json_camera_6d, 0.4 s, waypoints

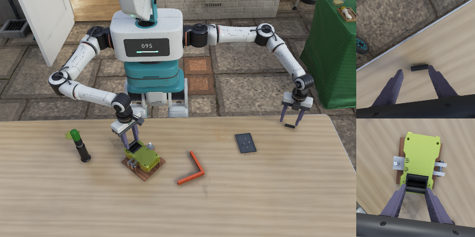R -213 109 1339, 3 66 75, -66 57 -48, 49. L 565 12 1485, 2 67 74, 93 26 -26, 64. Base. Camera 1173, -3 -67 -75
{"right": {"position": [-0.213, 0.109, 1.339], "rotation": [0.746, 0.480, -0.461, -0.665, 0.572, -0.480], "gripper": 0.049}, "left": {"position": [0.565, 0.012, 1.485], "rotation": [0.368, -0.698, 0.614, 0.929, 0.259, -0.263], "gripper": 0.064}, "base": [0.000, 0.000, 0.000]}

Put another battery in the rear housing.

{"right": {"position": [-0.214, 0.111, 1.341], "rotation": [0.748, 0.479, -0.460, -0.663, 0.574, -0.481], "gripper": 0.044}, "left": {"position": [0.565, 0.012, 1.485], "rotation": [0.368, -0.698, 0.614, 0.929, 0.259, -0.263], "gripper": 0.064}, "base": [0.000, 0.000, 0.000]}
